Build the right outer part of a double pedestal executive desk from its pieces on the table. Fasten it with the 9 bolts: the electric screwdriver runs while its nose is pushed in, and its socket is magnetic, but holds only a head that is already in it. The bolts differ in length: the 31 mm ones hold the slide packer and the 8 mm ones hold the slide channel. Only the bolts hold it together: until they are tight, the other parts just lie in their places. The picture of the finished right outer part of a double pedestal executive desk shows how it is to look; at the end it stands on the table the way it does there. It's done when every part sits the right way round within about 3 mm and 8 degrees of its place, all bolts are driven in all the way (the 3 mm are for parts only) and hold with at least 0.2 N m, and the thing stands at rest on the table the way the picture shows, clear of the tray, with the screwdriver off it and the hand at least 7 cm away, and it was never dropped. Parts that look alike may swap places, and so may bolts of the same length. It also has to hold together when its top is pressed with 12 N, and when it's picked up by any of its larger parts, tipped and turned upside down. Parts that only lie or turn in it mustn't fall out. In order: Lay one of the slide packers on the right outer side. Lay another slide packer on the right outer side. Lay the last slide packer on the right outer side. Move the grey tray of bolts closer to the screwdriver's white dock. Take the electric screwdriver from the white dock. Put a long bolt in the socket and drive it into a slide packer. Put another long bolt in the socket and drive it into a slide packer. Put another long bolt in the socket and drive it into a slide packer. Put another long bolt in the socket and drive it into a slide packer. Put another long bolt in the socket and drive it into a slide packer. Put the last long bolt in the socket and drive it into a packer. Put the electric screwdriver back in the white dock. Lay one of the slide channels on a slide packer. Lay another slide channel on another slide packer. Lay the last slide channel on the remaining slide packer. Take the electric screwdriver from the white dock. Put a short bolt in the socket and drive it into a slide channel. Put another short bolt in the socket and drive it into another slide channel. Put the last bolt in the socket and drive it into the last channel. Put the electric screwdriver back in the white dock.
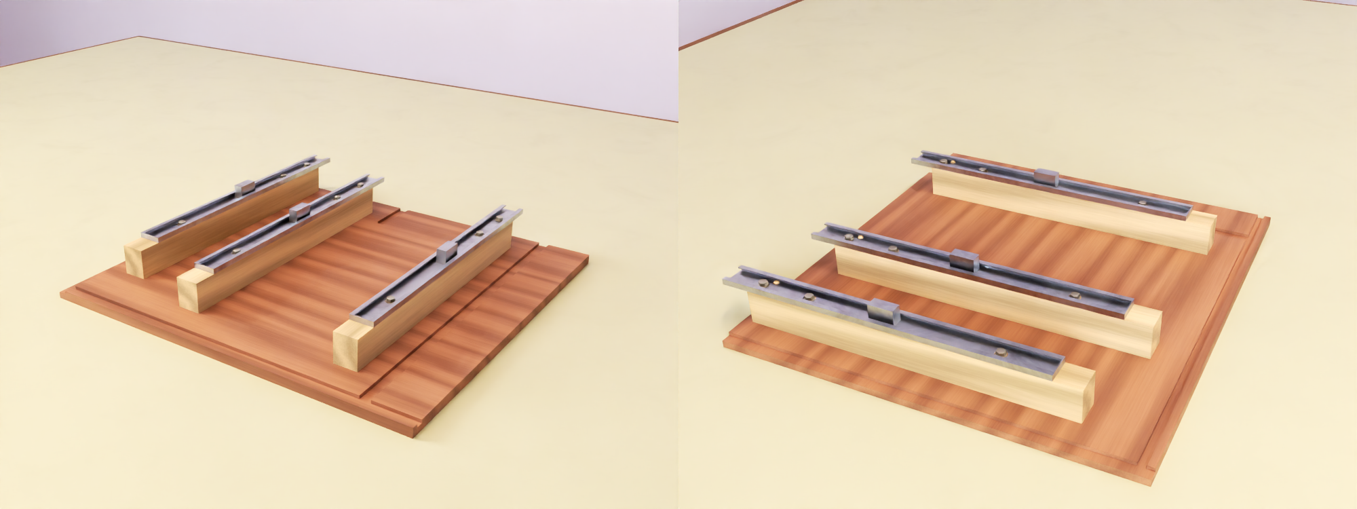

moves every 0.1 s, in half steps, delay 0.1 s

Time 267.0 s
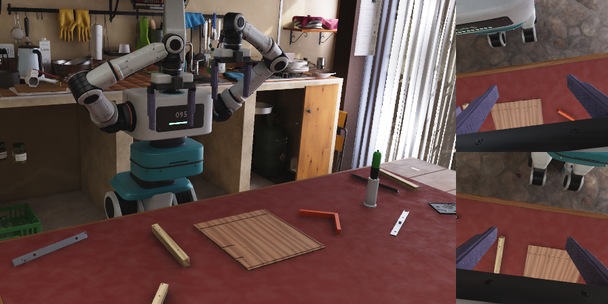C517 R459601642500600501583500556128e395568623 L507584695501600500583499556128e551551745

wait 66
R500498500 L500498500
R500490500 L500490500
R500478500e500478500 L500478500e500478500
R500466500e498460499 L500466500e504460502
R500454500e499450497 L500456500e504450502
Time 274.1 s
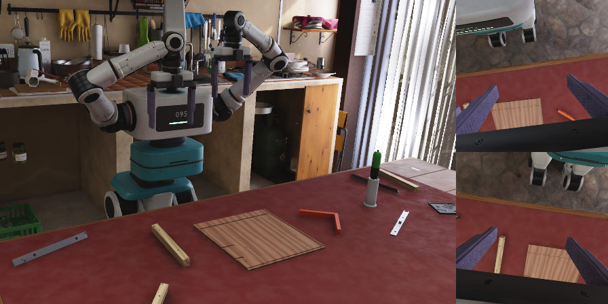C517 R459597642500600501583500556128e395563623 L507580695501600500583499556128e550547745

R500446500e499446497 L500448500e502444501
R500440500e499438497 L500440500e503436499
R499436502e500432496 L500434500e505430498
R500436500e500430491 L500434500e510424498
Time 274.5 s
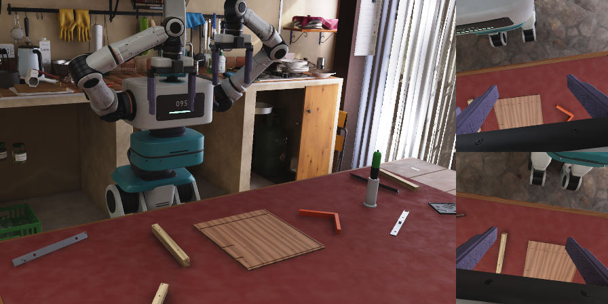C517 R459584642500600501583500556128e395551624 L507568695501600500583499556128e549535745

R500438500e499430487 L499438502e516424494
R500444500e498432484 L500442500e523426488
R500452500e498438479 L500450500e527432484
R500462500e500450476 L500460500e531442481
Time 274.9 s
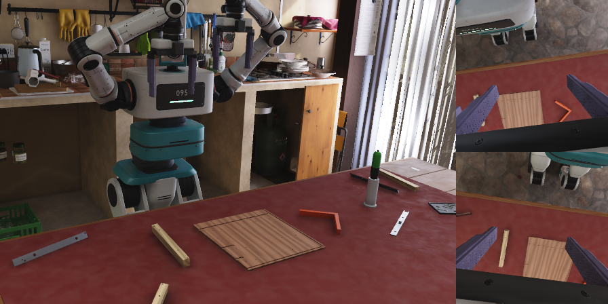C517 R459571642500600501583500556128e395539626 L507554695500600499583500556128e547523747

R500476500e500462476 L502474501e531456481
R501490498e499476478 L502486501e529470485
Le519482491
R500500500
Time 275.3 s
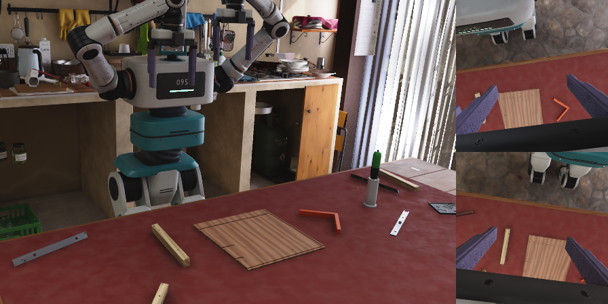C517 R459567642500600501583500556128e395534623 L507549695501600500583499556128e551517745

hold
hold
hold
hold
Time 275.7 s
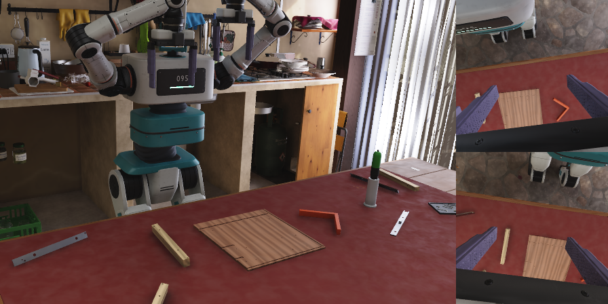C517 R459567642500600501583500556128e395533623 L507550695501600500583499556128e551517745

L500500500
hold
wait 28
R501510494500500500460
R501528483500500500460e486506496
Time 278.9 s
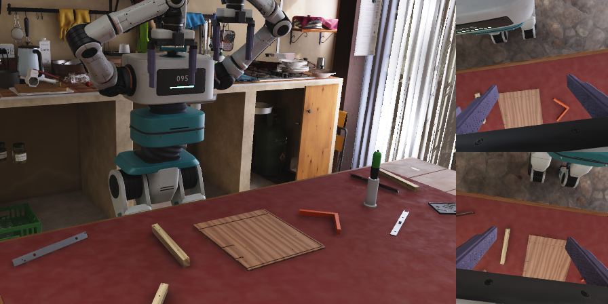C517 R459567642500600501583500556128e394534623 L507550695501600500583499556128e551517745

R501546470500502500460e473504501
R501560459500502500460e467498505
R504570453500502500460e470508499
R505578450500502500460
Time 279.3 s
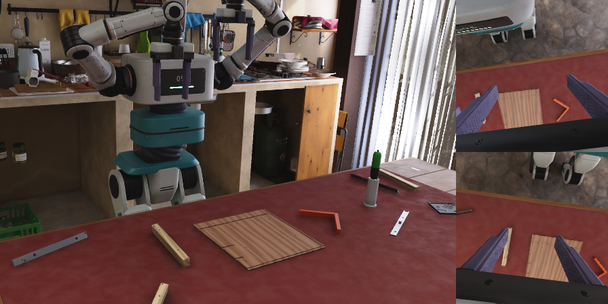C517 R459580633500600501584500555065e389535623 L507550695501600500583499556128e551517745

R503584449500502500476
R502584448e486538483
R502582448
R502580446498502499500
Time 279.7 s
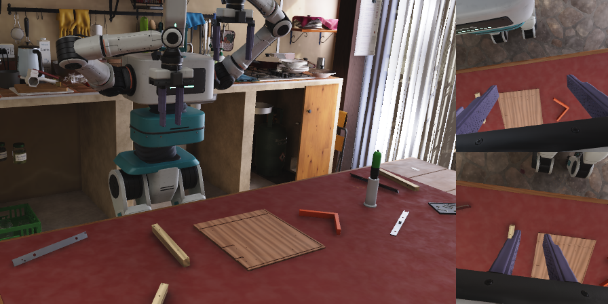C517 R460599622499600501584500554041e386544618 L507550695501600500583499556128e551517745

R502582446
R502584446498502499500
R502584446
R502584446498502499500
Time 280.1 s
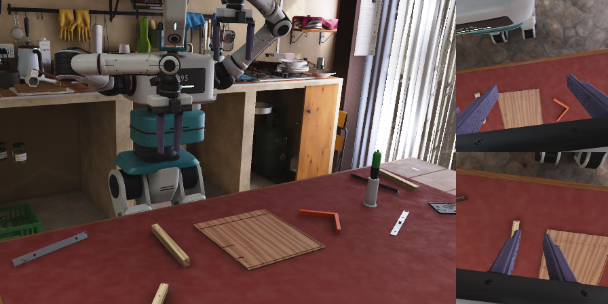C517 R460617610499600501585500553041e386553615 L507550695501600500583499556128e551517745

R506584443
R506584443500502500500
R503586444
R503588444498502499500
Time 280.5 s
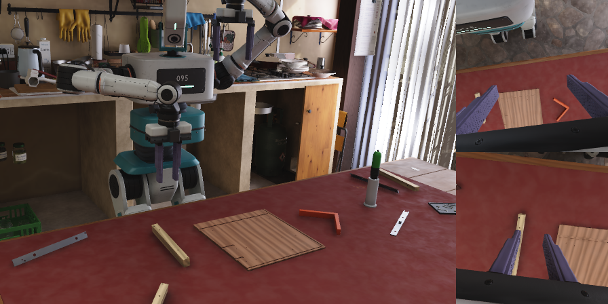C517 R461637598499600501586500552041e389562613 L507550695501600500583499556128e551517745

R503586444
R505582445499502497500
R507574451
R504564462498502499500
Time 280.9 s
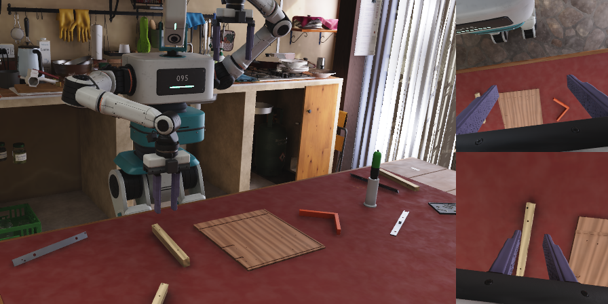C517 R462655586499600502586500550041e394571612 L507550695501600500583499556128e551517745

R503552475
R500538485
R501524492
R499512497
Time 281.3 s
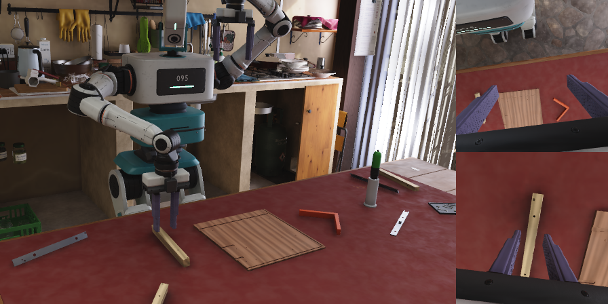C517 R462664582499600501587500550041e397576612 L507550695501600500583499556128e551517745

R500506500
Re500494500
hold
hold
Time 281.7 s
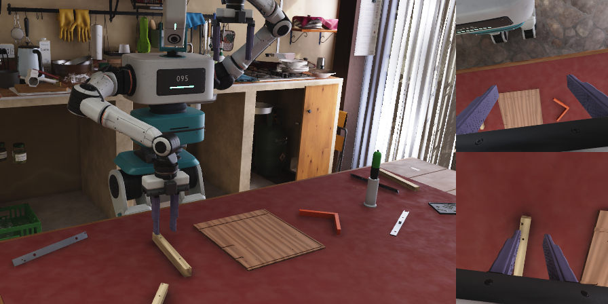C517 R462665582500600501587500550041e397576612 L507550695501600500583499556128e551518745

hold
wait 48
R501498498
R503490488
R507482475500500500503
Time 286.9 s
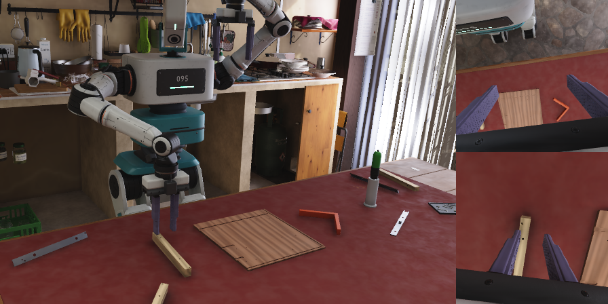C517 R462664581500600501587500550041e398575612 L507550695501600500583499556128e551518745

R509484460
R513490451500502500500
R513502451
R513510457500500500503
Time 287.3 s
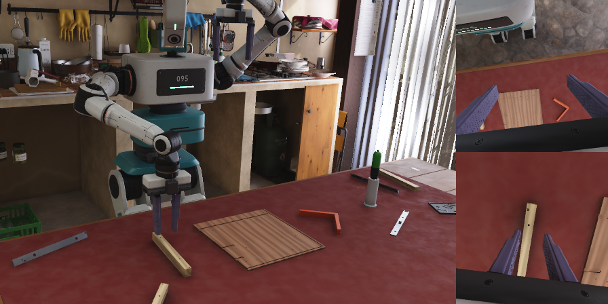C517 R464661572500600501587500549041e405577612 L507550695501600500583499556128e551518745

R507514470498500499503
R503514484498500499503
R501512494498500499495
R501508498
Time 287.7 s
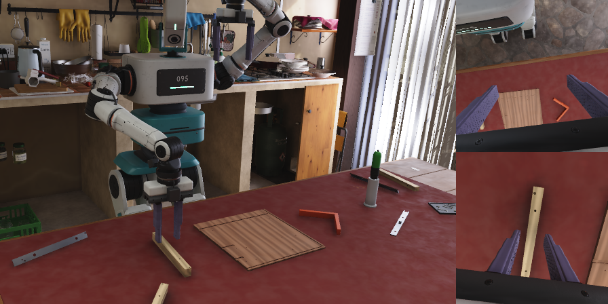C517 R466664567500600501587500549044e410579613 L507550695501600500583499556128e551518745

hold
R498502499500500500505
hold
R500500500
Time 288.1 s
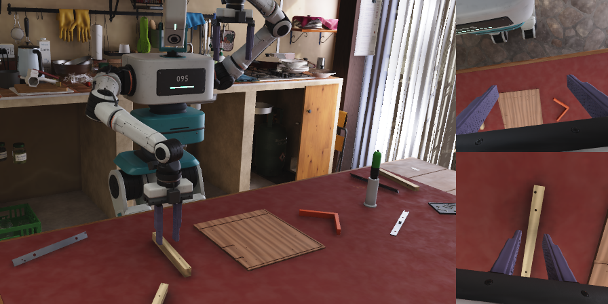C517 R466665567500600501587500549039e410579613 L507550695501600500583499556128e551518745

hold
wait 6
R500504500
R500510500
R502518501
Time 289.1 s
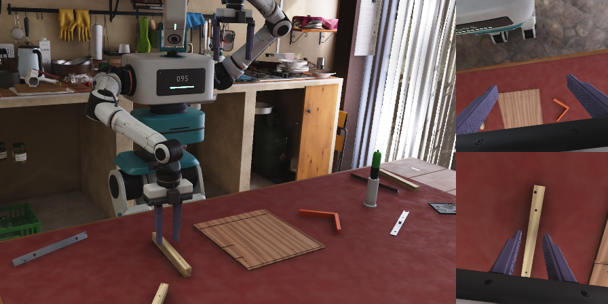C517 R466666567500600501587500549039e410580613 L507550695501600500583499556128e551518745

R502524501
R500526500
R498520499
R500514500
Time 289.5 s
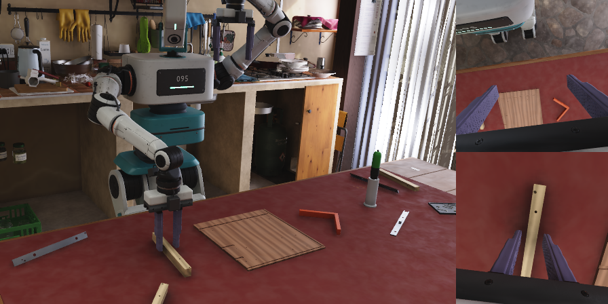C517 R466671567500600501587500549039e411583613 L507550695501600500583499556128e551518745

R500510500499500502500
R500508500
hold
R500502500
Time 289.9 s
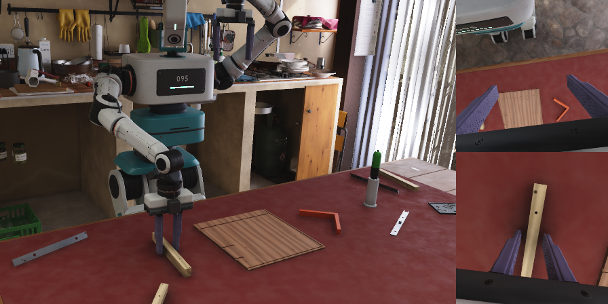C517 R466673567499600500587501549039e412584614 L507550695501600500583499556128e551518745

R501502498500500500460
hold
R500500500
hold
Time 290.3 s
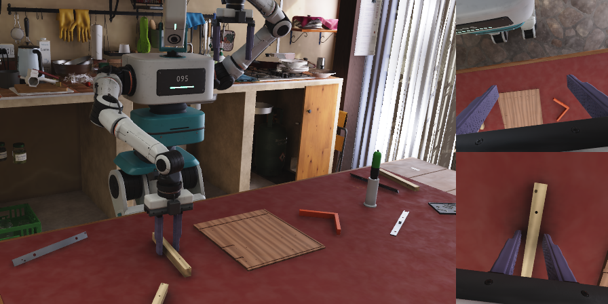C517 R466673567499600501587501549025e413584614 L507550695501600500583499556128e551518745

hold
hold
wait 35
R500496500 L501504498499498502460
R500486500 L502512490498494505460
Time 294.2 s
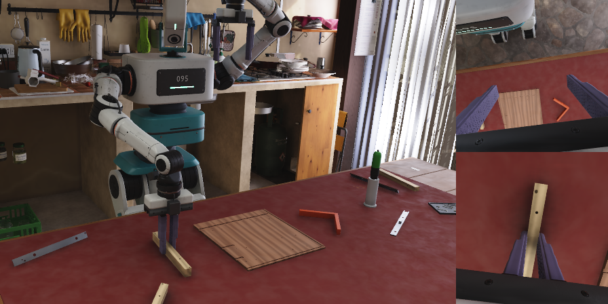C517 R466673567499600501587501549018e412584614 L507550695501600500583499556128e551518745

R502472501 L505524480493488510460
R503458503501502498500 L507534475491484516500
R506450507503504497500 L509540471492480518460
R508448512506508492500 L510544467491476520460
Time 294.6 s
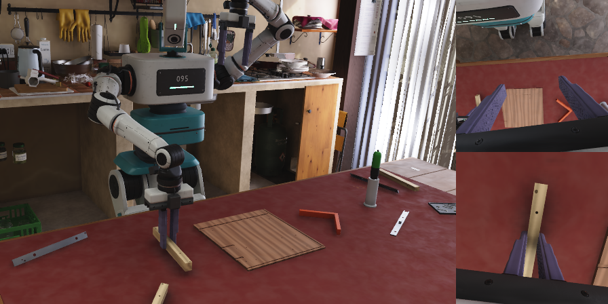C517 R466666567500600501587500548018e410579613 L509556690492600494576510564088e557523747

R512452521509512489500 L510546463490476522460
R517460530513518486500 L508544462489476524471e532538526
R524468535516522483500 L508542462491476525500
R527476538517522481500 L509542465493478525500
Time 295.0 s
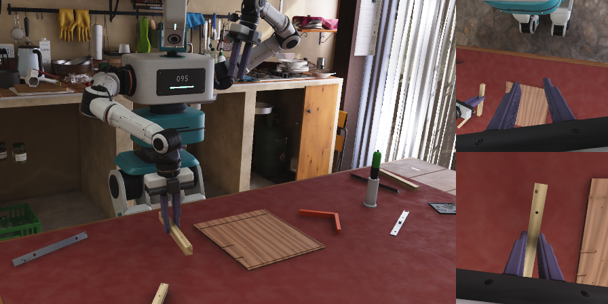C517 R470656572510599508592488538018e404576612 L511566682477596484560526575042e564532751

R529480542519522482500 L509544465493478525500
R530480540521524483500 L509544467493478525500
R529480537521524483500 L508542468495478526500
R527480538522522481500 L508542468497478527500
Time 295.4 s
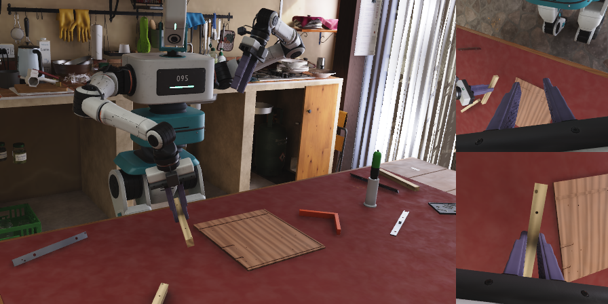C517 R476651581525595519594472518018e398577612 L512576675463589475540540582042e569542756

R525480538523522482500 L508544468497478527500
R525478538524522485500e478502501 L508544468497480527500e513538524
R526476540524520487500 L508542468498480530500
R527476538524520487500 L510542469499480530500
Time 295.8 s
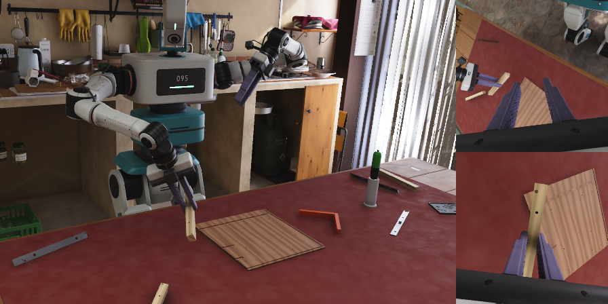C517 R482647590540587529591459496018e393578612 L514586668449579466517548586042e573551760

R528478539526520486500 L509544471500482529500
R527478538528518486500 L507542470500484529500
R527476538528518486500 L507542470501484531500
R527476538528518486500 L509542471503484532500
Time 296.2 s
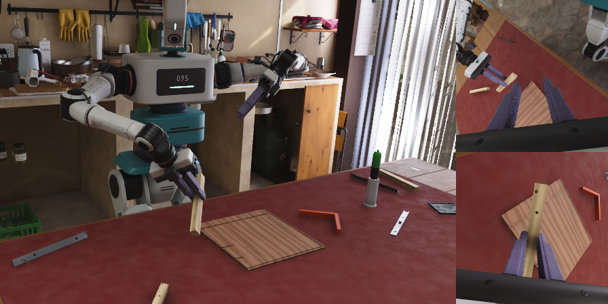C517 R488642598554575538584453474018e389582613 L515595661437566459495549587042e575561762

R527476537529518489500 L508542473503484532500
R527478538529516489500 L506540472501486531500
R525476538529514489500 L506540472504488530500
R526474536531514490500 L505540474506488531500
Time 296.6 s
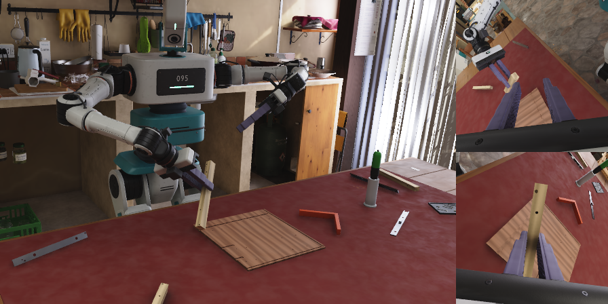C517 R494637607565561545575454453018e386586614 L517605655428550453474543586042e576569761

R525474538533512491500 L507542475505488533500e501536487
R525474538533512491500 L510542474505490533500
R525474538531512490500 L508540473505490533500
R523474537533510491500 L507540475505492533500
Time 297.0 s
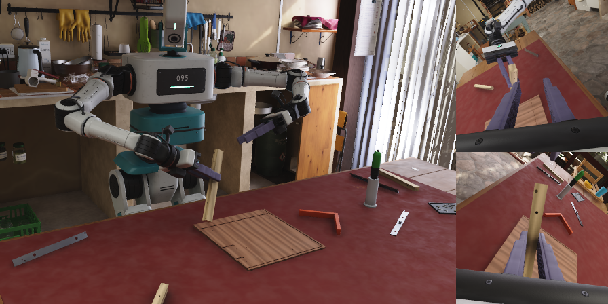C517 R500631615574544551567463435018e384590615 L518614649421533449458530585042e576578757

R523474537533508491500 L509538475505494533500
R523474537533508491500 L509538475507494534500
R523474537535506492500 L506538476507494532500
R521474536535504492500e504524506 L503536479505496528500
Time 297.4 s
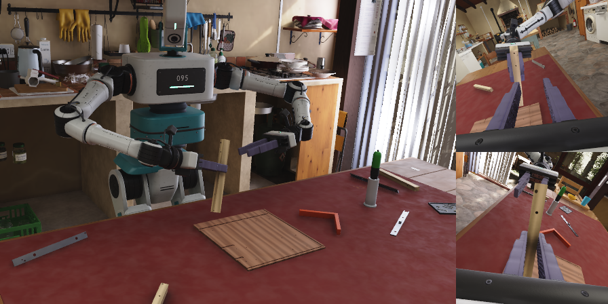C517 R505625623580526555560477423018e384596617 L520622644417515446448514584042e574590751

R522474534533504491500 L500530480504498526500
R518476532532504493500 L493524481504498520500
R515478529527502493500 L488514483503500512500
R513484524520502494500 L484508486
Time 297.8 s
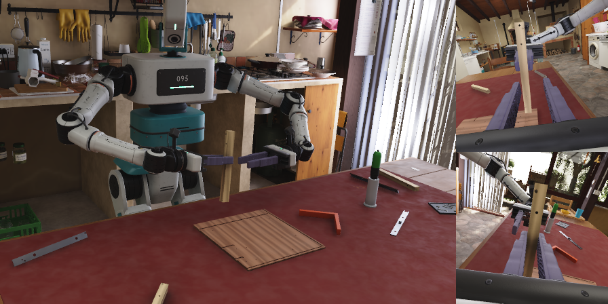C517 R509620630582507557557494418018e385601618 L519628640416502445445502584042e571598745

R510490516515502496500 L485502489e499498488
R505494509 L484500491
R503496503503500499500 L488500492
hold
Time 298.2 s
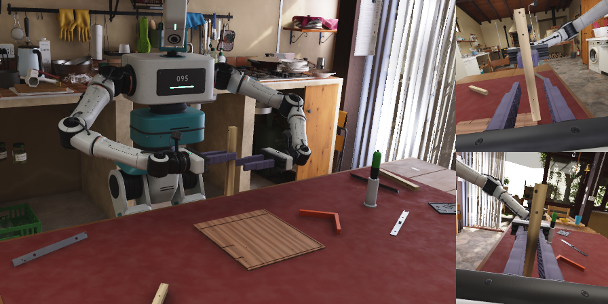C517 R511618633583500556556500417018e385603619 L516629637416501446446501584042e570598742

R500500500
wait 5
L498500499
L492500494
L485498489499498502500
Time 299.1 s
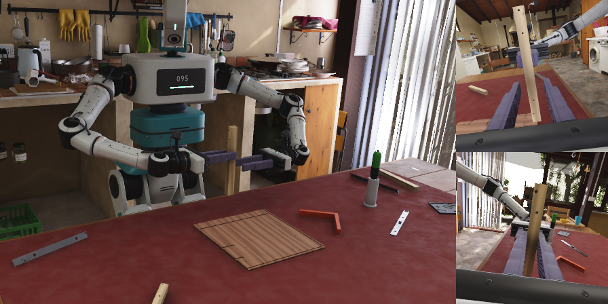C517 R511618633583500556556500417018e385603619 L515629637416501446446501584042e570598742

L482498485
L481498483
L485498484
L488500488
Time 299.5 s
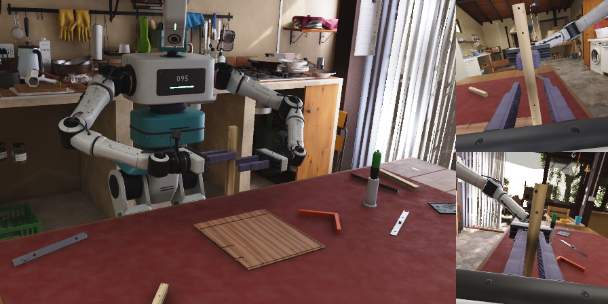C517 R511618633583500556556500417018e385603619 L511629634416500445445501584042e569600740

L490500493
L493500497
L495500498
L497500497
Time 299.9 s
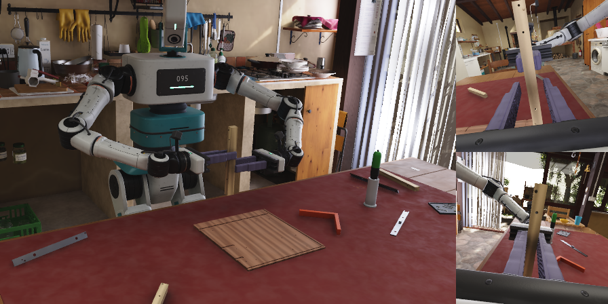C517 R511618633583500556556500417018e385603619 L509629632417500445445501583042e569600739

hold
hold
L500500500500500500460
L500500500500500500460
L500500500500500500460
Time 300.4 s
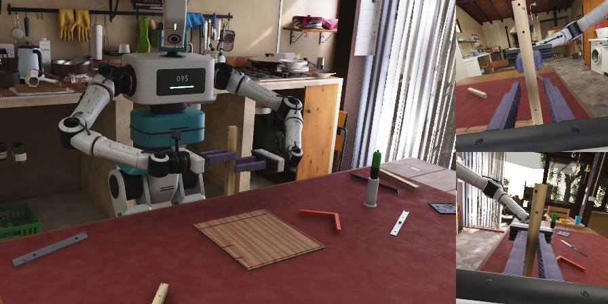C517 R511618633583500556556500417018e385603619 L509629632417500445445501583042e569600738

L500500500500500500464
hold
hold
hold
hold
L500500500
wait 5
R500500500500500500520
hold
hold
hold
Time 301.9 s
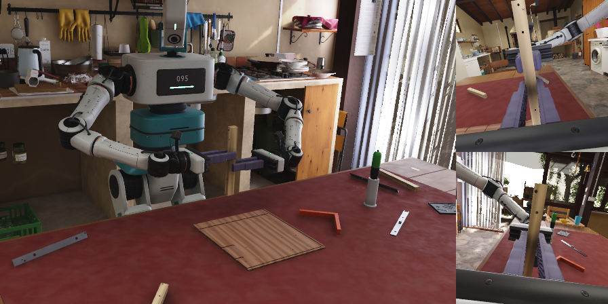C517 R511618633583500556556500417018e385603619 L509629632416500445445501584018e569600738

hold
hold
R486500492
R460498473
